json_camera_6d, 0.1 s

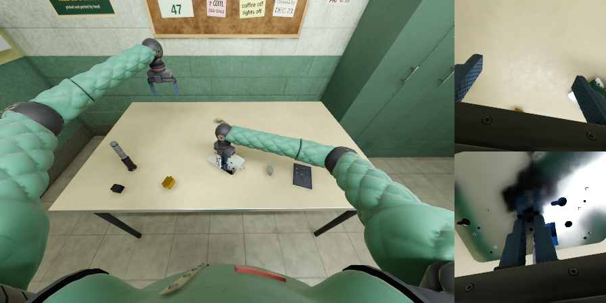R -16 48 888, -1 67 74, 81 44 -39, 12. L -339 -319 840, 0 67 74, 100 -1 1, 110. Base. Head -1 47. Camera 719, 0 -67 -74
{"right": {"position": [-0.016, 0.048, 0.888], "rotation": [0.593, -0.593, 0.544, 0.805, 0.443, -0.394], "gripper": 0.012}, "left": {"position": [-0.339, -0.319, 0.840], "rotation": [-0.011, -0.739, 0.673, 1.000, -0.007, 0.009], "gripper": 0.110}, "base": [0.000, 0.000, 0.000], "head": [-0.011, 0.825]}

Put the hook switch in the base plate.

{"right": {"position": [-0.016, 0.048, 0.890], "rotation": [0.593, -0.593, 0.544, 0.805, 0.443, -0.394], "gripper": 0.000}, "left": {"position": [-0.339, -0.319, 0.840], "rotation": [-0.011, -0.740, 0.673, 1.000, -0.006, 0.010], "gripper": 0.110}, "base": [0.000, 0.000, 0.000], "head": [-0.012, 0.825]}
